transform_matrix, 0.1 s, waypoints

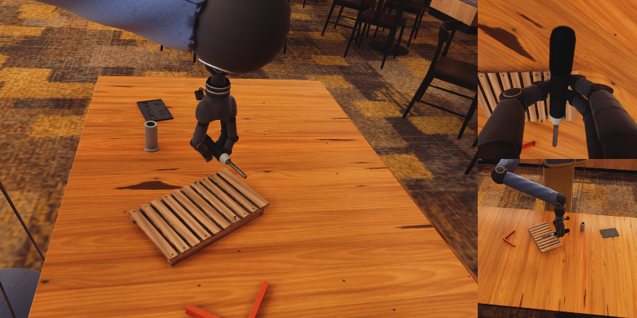R 689 -229 113, 0 -1 -100, 99 11 0, 6, tips 0 -15 176, 15 13 178, -15 13 179. Base. Camera 275 -962 708, 46 67 -58, 86 -50 10
matrix: -0.107 0.994 -0.003 0.689 0.994 0.107 -0.005 -0.229 -0.005 -0.003 -1.000 0.113; gripper: 0.006; thumb: 0.000 -0.015 0.176; index: 0.015 0.013 0.178; middle: -0.015 0.013 0.179
base: 0.000 0.000 0.000

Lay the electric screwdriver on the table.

matrix: -0.057 0.998 0.001 0.706 0.998 0.057 0.009 -0.212 0.009 0.002 -1.000 0.114; gripper: 0.003; thumb: 0.000 -0.014 0.176; index: 0.015 0.012 0.177; middle: -0.015 0.011 0.178
base: 0.000 0.000 -0.001
